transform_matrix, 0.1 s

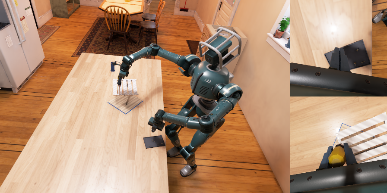R 594 -381 267, 26 -15 -95, -52 -86 0, 28. L 491 35 75, 0 -22 -98, -61 77 -17, 2. Base. Camera 1070 781 1180, -41 -65 -64, -88 47 9
right matrix: 0.817 -0.518 0.255 0.594 -0.495 -0.855 -0.154 -0.381 0.298 0.000 -0.955 0.267; gripper: 0.028
left matrix: -0.790 -0.613 -0.001 0.491 -0.598 0.771 -0.219 0.035 0.135 -0.172 -0.976 0.075; gripper: 0.002
base: 0.000 0.000 0.000

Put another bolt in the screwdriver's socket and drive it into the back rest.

right matrix: 0.818 -0.518 0.251 0.594 -0.496 -0.855 -0.151 -0.381 0.293 -0.001 -0.956 0.262; gripper: 0.015
left matrix: -0.937 -0.350 0.003 0.497 -0.335 0.894 -0.298 0.015 0.101 -0.281 -0.954 0.086; gripper: 0.000
